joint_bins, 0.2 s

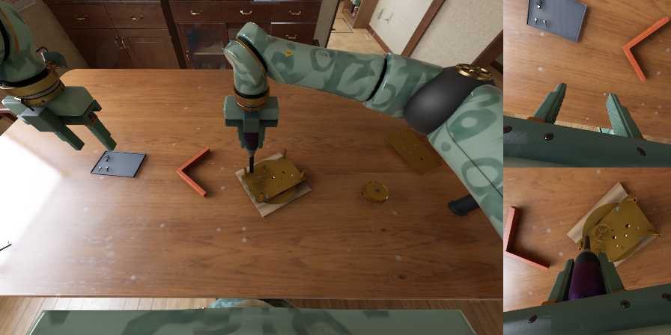R joints 95 11 -86 85 -132 114 -142, 502 0 164, -1 0 -100, -2 -100 0, 33. L joints 74 63 -48 115 143 -144 102, 445 334 224, 0 0 -100, -1 -100 0, 60. Torso joints 269. Base. Head 0 55. Camera 168 0 532, 57 0 -82, 0 -100 0

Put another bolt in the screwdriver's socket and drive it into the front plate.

123 128 131 128 122 131 126 0 127 128 128 128 127 128 128 139 129 128 128 128 128 128
